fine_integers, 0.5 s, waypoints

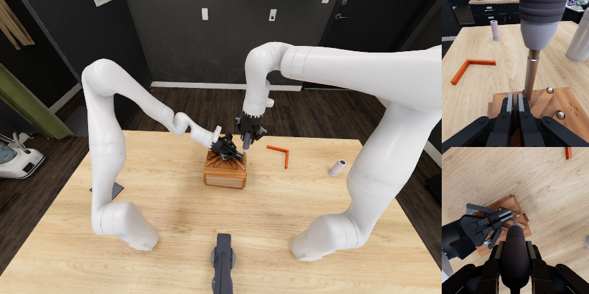R 389 -79 1076, 0 2 -100, -50 -86 -2, 29. L 414 -50 923, -15 -87 -47, -98 18 0, 5. Camera -84 4 1581, 64 4 -77, 6 -100 0
38874,-7855,107569,-30119,8129,49,2878,41361,-4991,92326,13952,-16649,8395,481

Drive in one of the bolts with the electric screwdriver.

38657,-7997,108362,-30229,8178,139,1942,41368,-5006,92282,13958,-16659,8380,745
